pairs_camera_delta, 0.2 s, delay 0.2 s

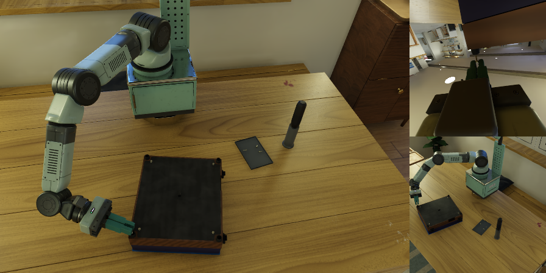R -212 255 904, 94 34 -3, 27 -70 67, 6. Camera 973, 5 -68 -73

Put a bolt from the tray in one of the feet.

position x=+0 y=+2 z=+4 grip=-6
